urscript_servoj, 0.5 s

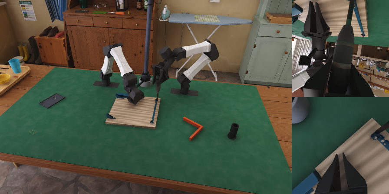R joints 45 29 100 60 61 72, 210 18 30, -44 25 -86, 49 87 0, 12. L joints 61 -48 144 26 115 15, 236 112 157, 74 -46 -48, 53 85 0, 35. Camera 1441 267 916, -80 -15 -58, -18 98 0
servoj([0.7830, 0.5036, 1.7508, 1.0434, 1.0652, 1.2593]) # right
rq_move(213) # right
servoj([1.0614, -0.8297, 2.5049, 0.4569, 2.0081, 0.2622]) # left
rq_move(136) # left

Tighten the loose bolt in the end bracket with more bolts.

rq_move(170) # left
